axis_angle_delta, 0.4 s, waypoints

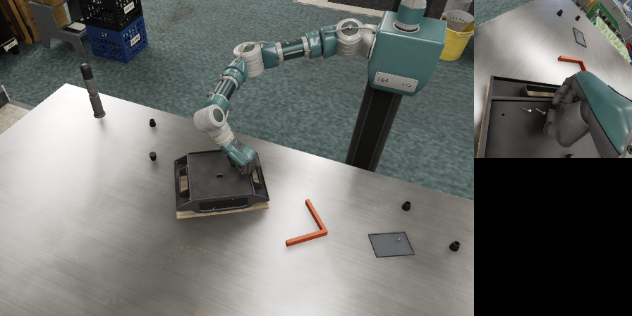R 517 -356 73, 0 1 -100, -3 100 1, 3, tips 17 34 106, 18 60 108, 6 43 74, -10 40 66, -21 39 60. Base. Camera 1332 -39 1010, -65 -27 -71, -39 92 1

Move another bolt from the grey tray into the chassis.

position: 0.1 0.4 2.5; rotation: 0.13 0.02 -0.99 0.2; gripper: 0.4; thumb: 0.0 -0.1 0.0; index: 0.0 0.0 0.1; middle: 0.0 0.0 0.0; ring: 0.0 0.0 0.0; little: 0.1 0.0 0.0
base: 0.0 0.0 0.0
